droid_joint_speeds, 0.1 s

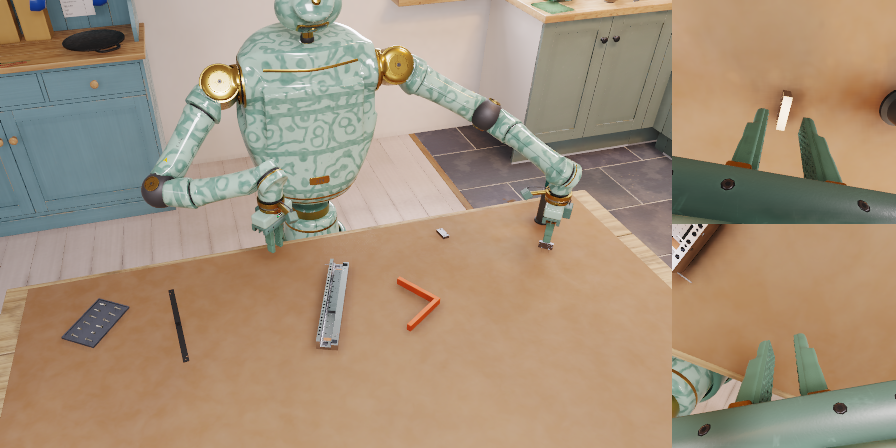R joints 45 43 -62 130 102 -130 80, 332 -169 120, 0 0 -100, 64 -77 0, 21. L joints 31 60 -23 59 93 -96 -116, 418 608 49, -1 1 -100, -77 64 1, 31. Torso joints 342. Base. Camera 1578 -330 1108, -78 21 -60, 27 96 -1

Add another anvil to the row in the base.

[0.00, 0.00, 0.00, 0.00, 0.00, 0.00, 0.00, 0.81, 0.01, -0.03, 0.00, -0.05, -0.03, 0.03, -0.03, 0.72, 0.000, 0.000, 0.000, 0.00]
